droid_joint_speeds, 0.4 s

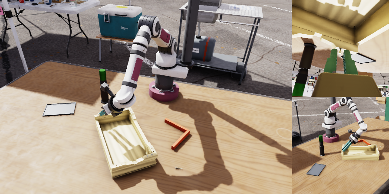R joints 6 52 89 -67 82 -63, 359 -192 79, -37 -60 -70, 87 -49 -4, 11. Camera 1044 201 688, -79 -23 -56, -29 96 2

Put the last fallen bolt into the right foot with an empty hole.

[-0.01, -0.06, 0.03, 0.02, 0.01, -0.05, 0.86]
